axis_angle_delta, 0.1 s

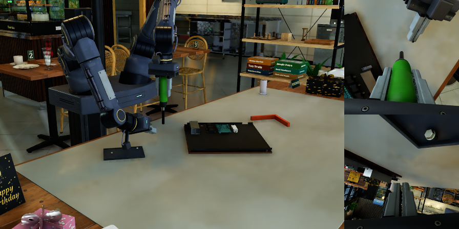R 437 -114 51, -2 89 -46, -92 -20 -34, 2. L 448 -61 197, -1 -1 -100, -94 -33 1, 31. Base. Camera 1395 -1073 546, -63 71 -30, 75 67 1

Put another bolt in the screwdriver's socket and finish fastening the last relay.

right position: 0.3 1.8 -0.4; rotation: 0.27 0.86 -0.43 17.5; gripper: 0.0
left position: 0.0 0.0 0.1; gripper: 0.0
base: 0.0 0.0 0.0
